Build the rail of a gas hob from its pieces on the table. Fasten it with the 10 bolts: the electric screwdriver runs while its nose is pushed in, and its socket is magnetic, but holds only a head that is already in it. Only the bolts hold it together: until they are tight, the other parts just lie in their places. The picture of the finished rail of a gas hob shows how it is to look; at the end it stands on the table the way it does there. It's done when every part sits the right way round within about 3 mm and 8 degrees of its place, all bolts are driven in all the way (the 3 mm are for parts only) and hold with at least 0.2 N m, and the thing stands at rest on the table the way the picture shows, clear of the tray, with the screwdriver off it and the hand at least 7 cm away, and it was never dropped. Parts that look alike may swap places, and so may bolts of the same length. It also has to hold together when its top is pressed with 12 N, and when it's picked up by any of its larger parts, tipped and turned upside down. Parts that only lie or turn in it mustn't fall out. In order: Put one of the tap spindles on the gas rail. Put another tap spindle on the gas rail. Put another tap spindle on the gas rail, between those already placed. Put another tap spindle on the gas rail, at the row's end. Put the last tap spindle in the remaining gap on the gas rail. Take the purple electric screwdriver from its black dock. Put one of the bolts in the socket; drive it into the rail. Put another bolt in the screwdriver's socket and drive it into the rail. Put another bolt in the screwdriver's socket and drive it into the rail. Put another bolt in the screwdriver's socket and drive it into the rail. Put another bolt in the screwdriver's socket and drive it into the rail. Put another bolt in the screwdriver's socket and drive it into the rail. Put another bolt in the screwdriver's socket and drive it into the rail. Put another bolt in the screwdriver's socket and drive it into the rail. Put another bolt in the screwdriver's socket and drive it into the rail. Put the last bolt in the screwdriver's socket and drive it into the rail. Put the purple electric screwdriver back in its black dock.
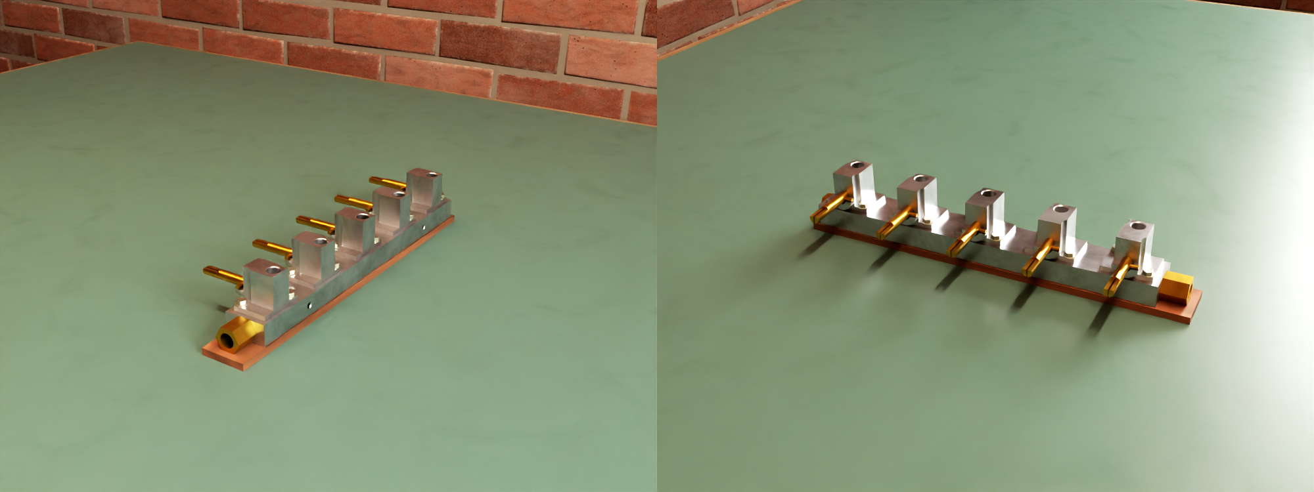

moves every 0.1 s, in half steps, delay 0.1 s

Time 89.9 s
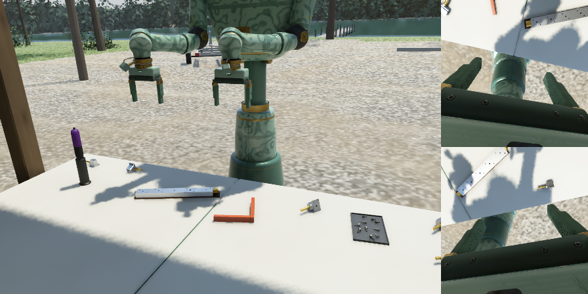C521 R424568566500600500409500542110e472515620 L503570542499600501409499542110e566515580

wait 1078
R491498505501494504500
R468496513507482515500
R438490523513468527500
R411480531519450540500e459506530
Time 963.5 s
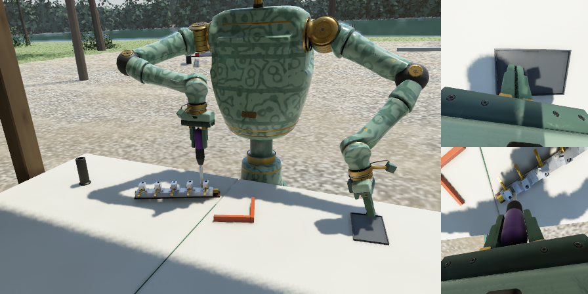C521 R473605534500600498407500536033e411532567 L607644478525596486452499412002e642545512

R498506501 L392476523513498527500
L386482525513498527500
R499506503 L386486525513500527500
L388488524513500527500
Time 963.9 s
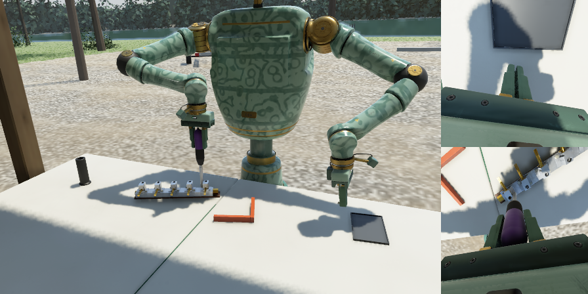C521 R473605534500600499407500536033e411532567 L585638483506600495454498411002e639547510

L387488527513498527500
L387490527513498527500e461528483
L386490525513500527500
L388490524513500527500
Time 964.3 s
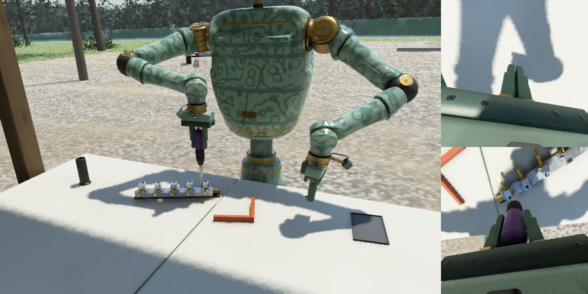C521 R473605534500600498407500536033e411532567 L560635489486599505455498411002e631553506

L389490526513498527500
L389492526513498527500
L390490524513498527500
L390490524513500527500
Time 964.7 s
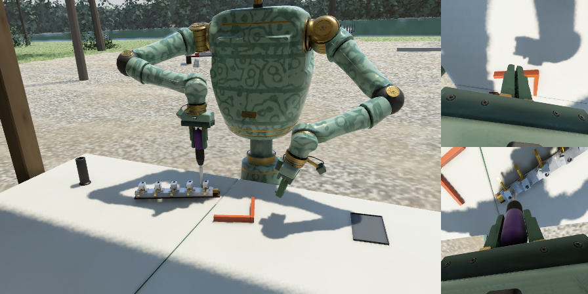C521 R473605534500600498407501536033e411532567 L539634493469594514455498410002e621561505

L392492523513500527500
L390492524513498527500
L388492524513498527500
L389492526513498527500
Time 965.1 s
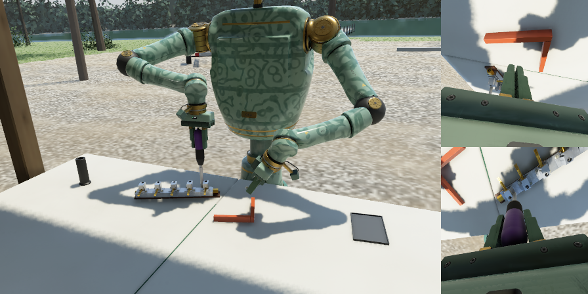C521 R473605534500600498407501536033e411532567 L512632499449583524456499410002e607569505

L391492526511498526500
L392492525511498526500
L396492522513498525500
L408492520512500523500
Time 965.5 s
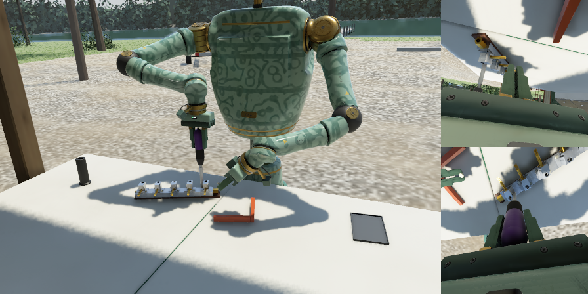C521 R473605534500600498407501536033e411532567 L488630505434568531457499410002e591575508

L425494516508500518500
L444496510507498515500
L460498507506498511500
L474500504502500506500
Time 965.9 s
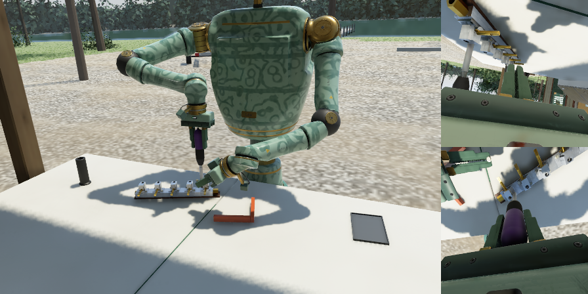C521 R473605534500600498407501536033e411532567 L471629508425556536457500410002e577578513

L486500502501500504500
hold
L498500501
hold
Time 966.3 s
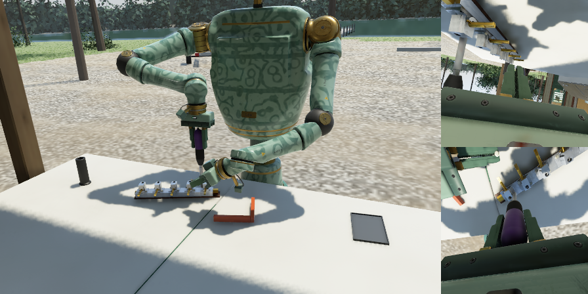C521 R473605534500600498407501536033e411532567 L467629509423552536458500409002e574579515

hold
hold
hold
hold
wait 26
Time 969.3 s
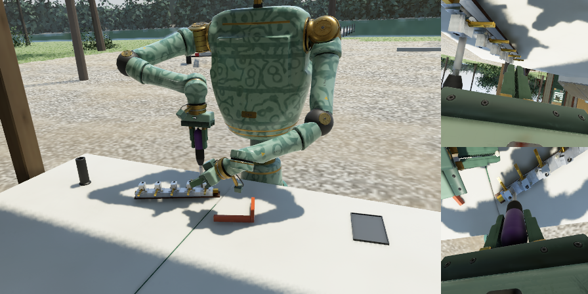C521 R473605534500600498407501536033e411532567 L467629509423552536458500409002e573579515

hold
hold
hold
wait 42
R498488501
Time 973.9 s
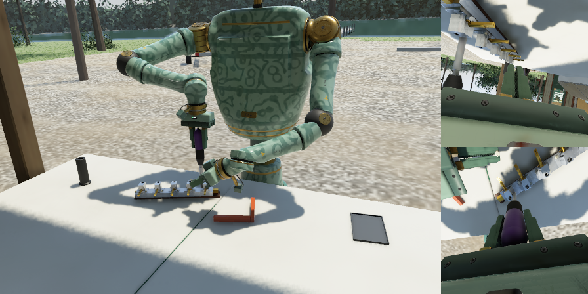C521 R473605534500600498407501536033e411532567 L467629509423552536458500409002e573579515

R496458501
R496440499
R498440494 L503498501
R494442481
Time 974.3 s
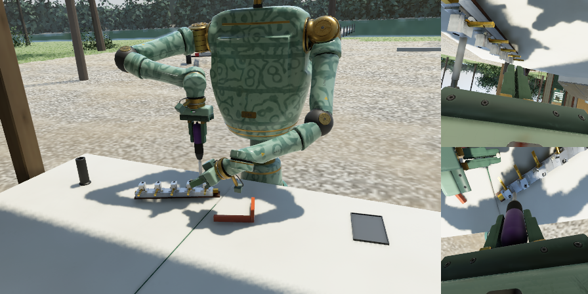C521 R472598534500600499407500536033e410527567 L467629509423552536458500409002e573579515

R488434464499498498500e497464497
R483430449
R481434441
R481440437499498498500
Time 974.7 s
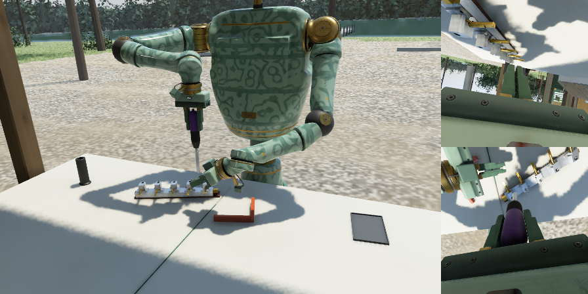C521 R470584527501600499407501536033e409519566 L467629509423552536458500409002e574579514

R479448431
R479470437
R484502451497500499500
R492522469
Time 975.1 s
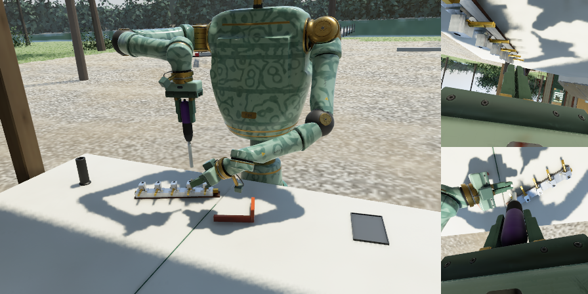C521 R465574513502600499406502535033e412512562 L467629509423552536458500409002e574579514

R496522489
R500516500
R501510502
R501506502
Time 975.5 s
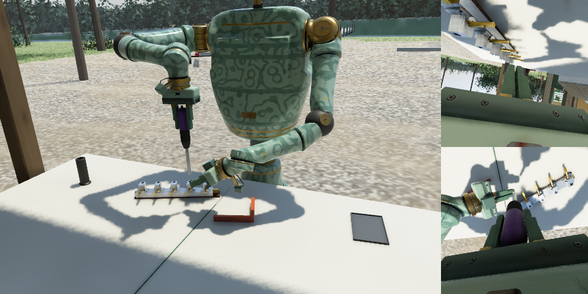C521 R464579509503600498406503535033e412516561 L467629509423552536458500409002e574579514

hold
hold
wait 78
R503500501
R505504503
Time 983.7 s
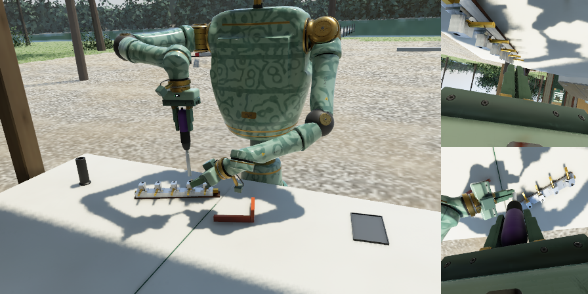C521 R464580509503600498406503535033e412517561 L467629509423552536458500409002e574579514

R508508504
R505510503
R503508501
R501506502
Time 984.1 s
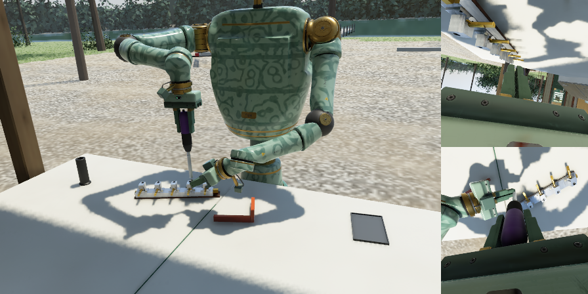C521 R465582509503600498406503535033e413518561 L467629509423552536458500409002e574579514

R501504502
R501502502
hold
hold
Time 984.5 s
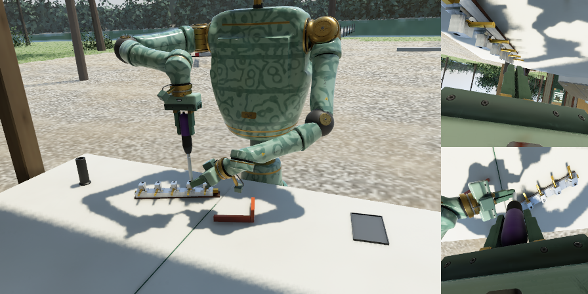C521 R465583510503600498406503535033e413519561 L467629509423552536458500409002e574579514

R501498502500496500500
R501498502498490501500
R500498500500490500500
R500498500500502500500
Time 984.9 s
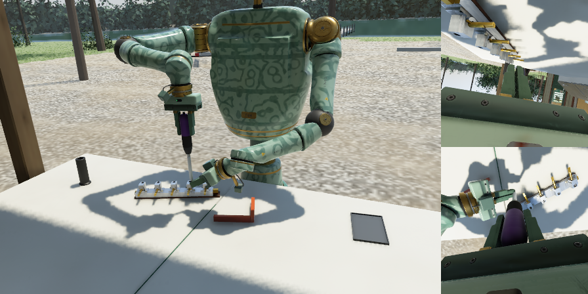C521 R465584510503600498405503531033e413519561 L467629509423552536458500409002e574579514

R502498499501514502500 L500498500
R502498499501518502500
R503498501500512500500
R501498502500498500500
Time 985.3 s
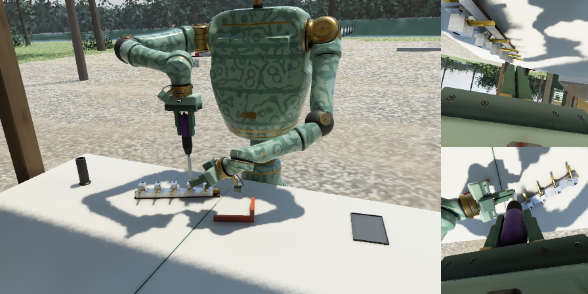C521 R465584509502600499407502538033e413519560 L467628509423552536458500409002e574579514

R499498503500490500500
R501498502500492500500
R501498502
hold
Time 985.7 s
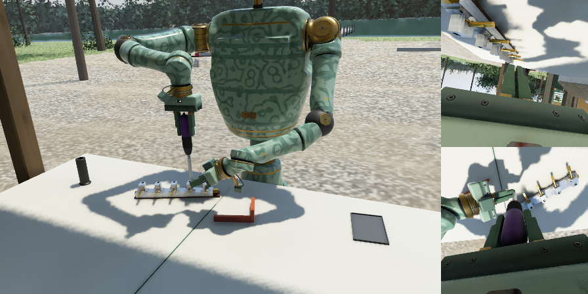C521 R465584510502600498406503535033e413519561 L467629509423552536458500409002e574579514

hold
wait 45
L501500502500500500514
L501500502500500500508
hold
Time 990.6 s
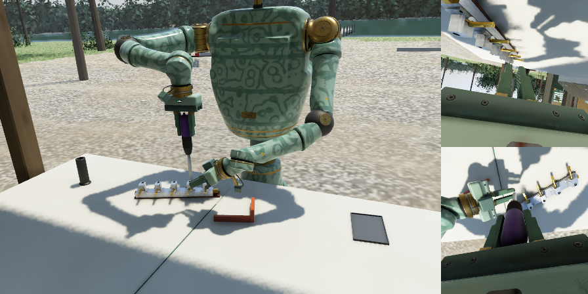C521 R465584510502600498406503535033e413519561 L467629509423552536458500409017e574579514

hold
L502498499
R500490500 L509492497
R500484500 L520486491497500499500
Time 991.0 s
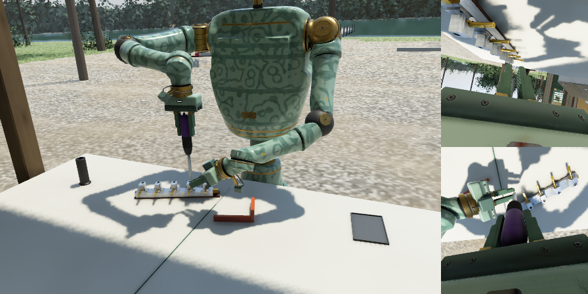C521 R465584510502600499406503535033e413519561 L467629509423552536458500409010e574579514

R500480500 L544484481491502492500
R503478503 L566482472486504484500
R513480513 L582486467482506477500
R523484526 L587492465479508473500
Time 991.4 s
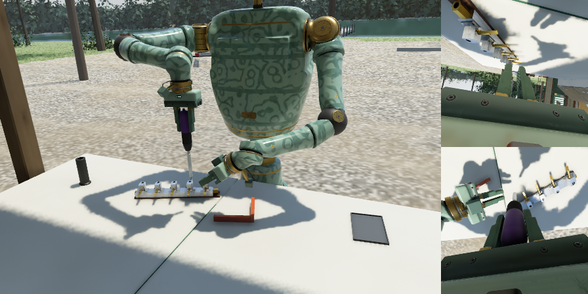C521 R465580510502600498406503535033e413517561 L478625504428561533456497410010e583577509

R539498542 L589496464479510473500
R552510555501500502500e508508491 L591496462480510473500
R557524559 L592496461480510473500
R555532558501500502500 L592496461480510471500
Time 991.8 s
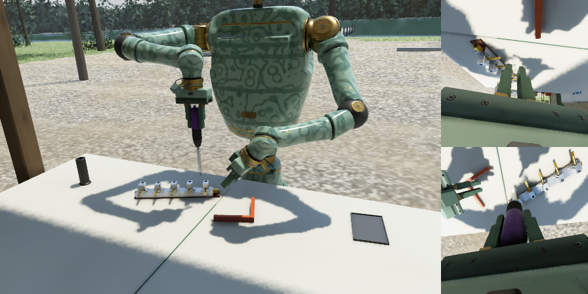C521 R474581519501600498406502534033e414516560 L497624495444579526449492414010e595569502

R538548546501500502500 L592498461480510471500
R521560533 L592498461482512470500
R508554518 L592498461482512470500
R498540507 L593496463482512470500
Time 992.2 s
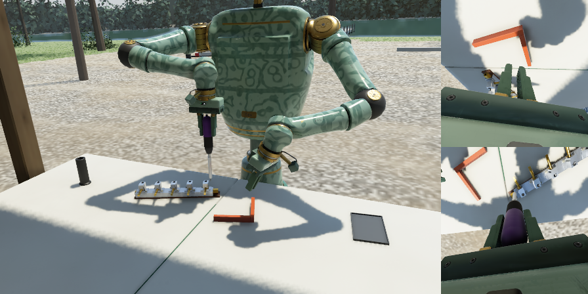C521 R482593528500600498406501534033e417523557 L517623487464592517441491420010e605561497

R497528503 L595494462484512470500
R497520503 L592494461484512470500
R498512501 L583496464487510473500
R498506501 L572498470490508476500
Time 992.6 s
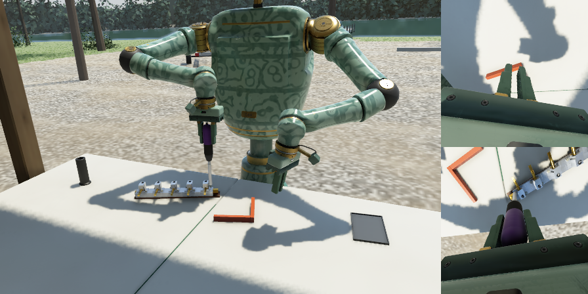C521 R481599529500600498406501534033e417528558 L537622479485599507433495426010e612554494

L556498477492508482500
R500498500 L539498483493506485500
L526498489495502491500
L516498492498502494500
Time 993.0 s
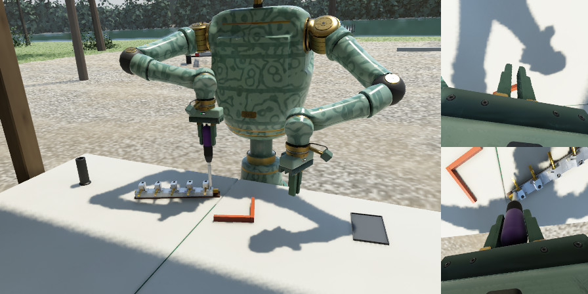C521 R481600529500600498406501534033e417529558 L548622474497600501429499429010e616550494

L508498497499502496500
hold
hold
hold
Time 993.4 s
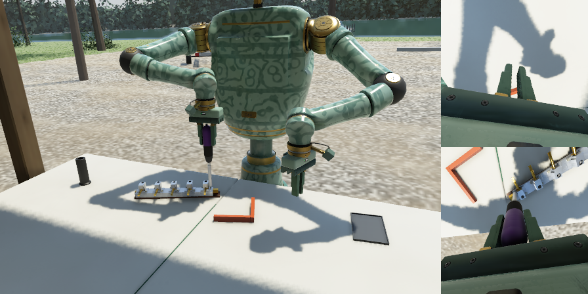C521 R481600529500600498406501534033e417529558 L549622473499600500429500430010e616549494

hold
hold
hold
hold
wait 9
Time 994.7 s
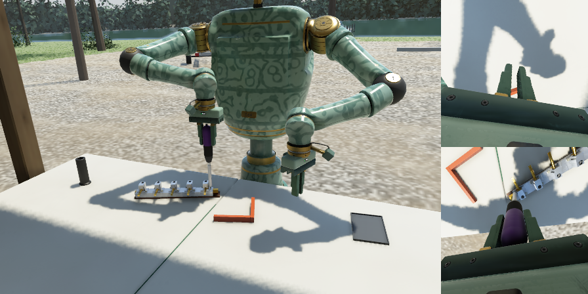C521 R481600528500600498406501534033e417529558 L549622473499600500429500430010e616549494

hold
hold
hold
hold
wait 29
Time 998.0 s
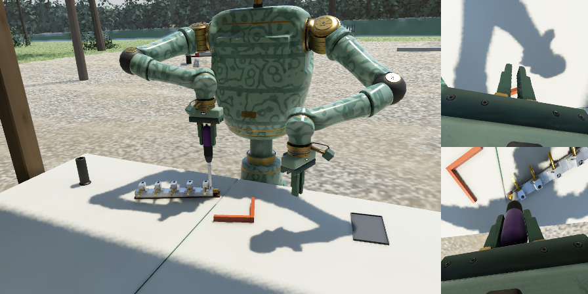C521 R481600528500600498406501534033e417529558 L549622473499600500429500430010e616549494

hold
hold
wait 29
R499498503
R497502503
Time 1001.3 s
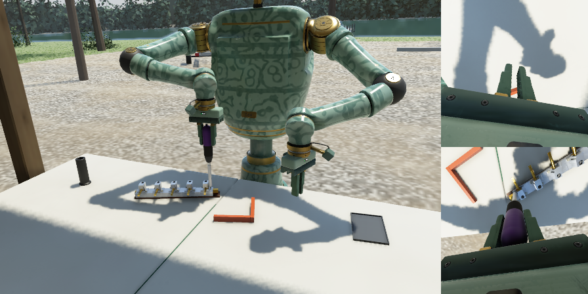C521 R481600528500600498406501534033e417529558 L549622473499600500429500430010e616549494

R494504502
R496504499
R500502500
R505500503
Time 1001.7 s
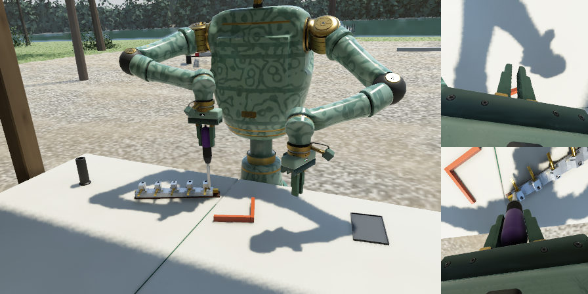C521 R480601529500600498406501535033e416529559 L549622473499600500429500430010e616549494

R504500505
R499502504500500500500
R495502504
R496502499
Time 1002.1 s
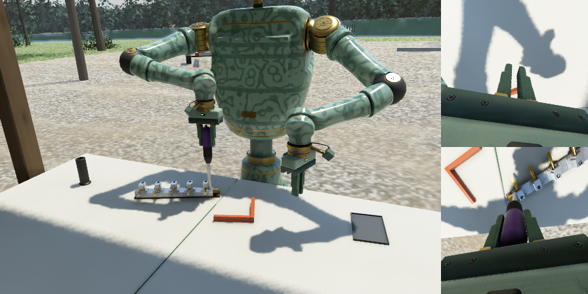C521 R480601529500600498406501534033e416530559 L549622473499600500429500430010e616549494

hold
R502498499
R503498501
hold
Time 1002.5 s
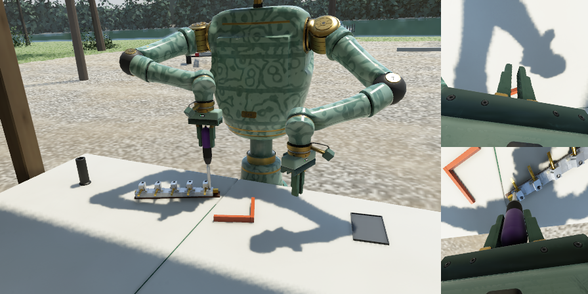C521 R480602529500600499406501535033e416530559 L549622473499600500429500430010e616549494

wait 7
R501500502
R501506502
R500514500
R500512500
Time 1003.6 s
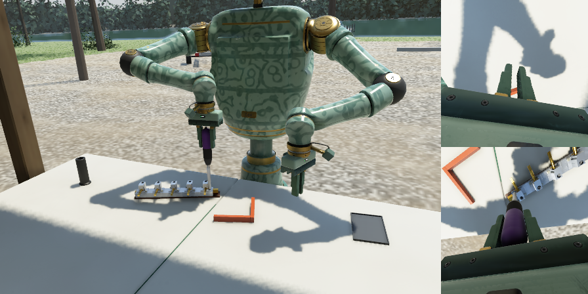C521 R480603529500600498406501535033e417531559 L549622473499600500429500430010e616549494

hold
R498506501
R498506501
R500506500
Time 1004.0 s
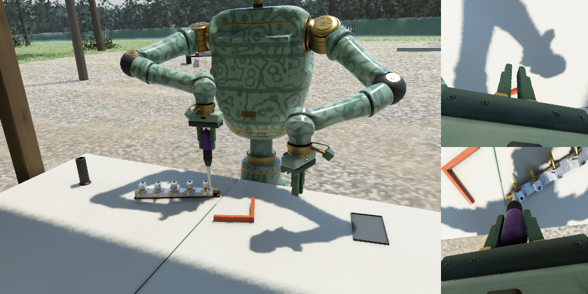C521 R480604529500600498406501534033e417531559 L549622473499600500429500430010e616549494

hold
R500506500
R498506501
hold
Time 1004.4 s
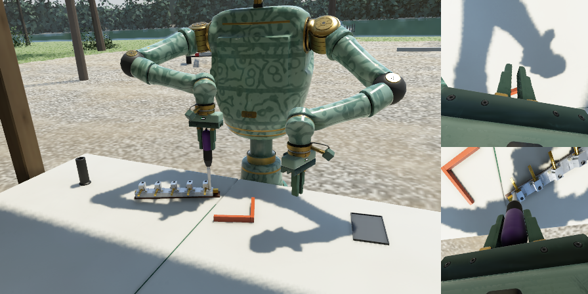C521 R480604529500600499406500534033e417532559 L549622473499600500429500430010e616549494

R498506501
hold
hold
hold
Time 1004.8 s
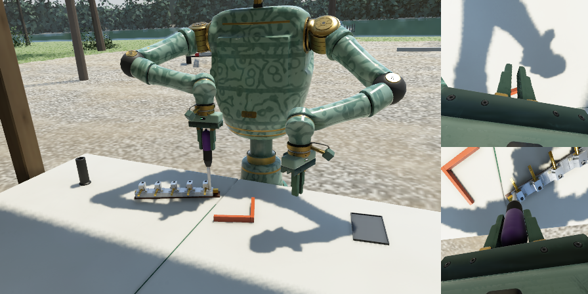C521 R480604529500600499406501534033e417532559 L549622473499600500429500430010e616549494

R498506501
hold
R498506501
hold
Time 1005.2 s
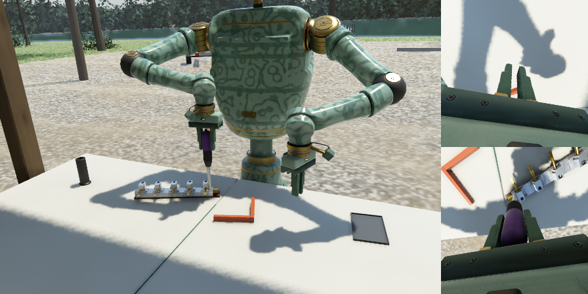C521 R480604529500600499406501534033e417532559 L549622473499600500429500430010e616549494

R500506500
hold
R499506503
hold
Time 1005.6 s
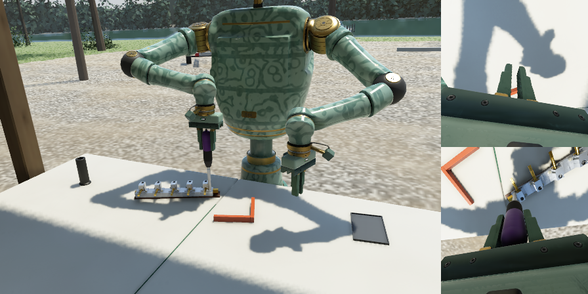C521 R480605529500600499406500534033e417532559 L549622473499600500429500430010e616549494

hold
hold
hold
hold
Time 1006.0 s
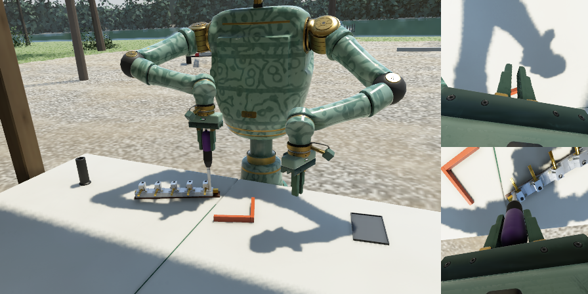C521 R480605529500600498406501534033e417532559 L549622473499600500429500430010e616549494

hold
hold
hold
hold
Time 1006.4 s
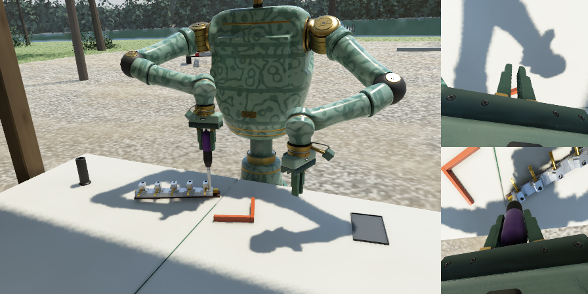C521 R480605529500600498406501534032e417532559 L549622473499600500429500430010e616549494

hold
hold
hold
hold
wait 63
